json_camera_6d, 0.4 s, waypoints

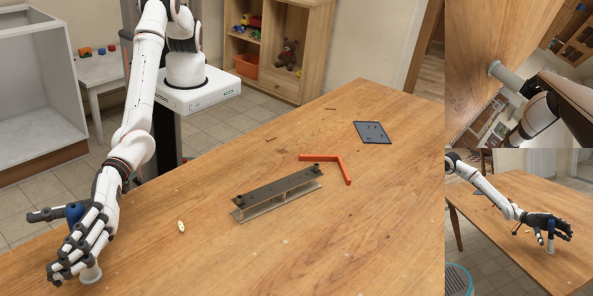R -348 193 788, -82 42 -38, 57 58 -59, 136, tips 21 -16 175, 30 148 177, 6 149 178, -17 150 173, -40 147 146. Base. Camera 717, 1 -84 -55
{"arm": {"position": [-0.348, 0.193, 0.788], "rotation": [0.026, 0.700, 0.714, 0.566, 0.578, -0.588], "gripper": 0.136, "thumb": [0.021, -0.016, 0.175], "index": [0.030, 0.148, 0.177], "middle": [0.006, 0.149, 0.178], "ring": [-0.017, 0.150, 0.173], "little": [-0.040, 0.147, 0.146]}, "base": [0.000, 0.000, 0.000]}

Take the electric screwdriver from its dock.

{"arm": {"position": [-0.359, 0.200, 0.778], "rotation": [0.025, 0.701, 0.712, 0.570, 0.575, -0.587], "gripper": 0.136, "thumb": [0.021, -0.015, 0.175], "index": [0.030, 0.148, 0.177], "middle": [0.006, 0.149, 0.178], "ring": [-0.017, 0.150, 0.173], "little": [-0.040, 0.147, 0.146]}, "base": [0.000, 0.000, 0.000]}
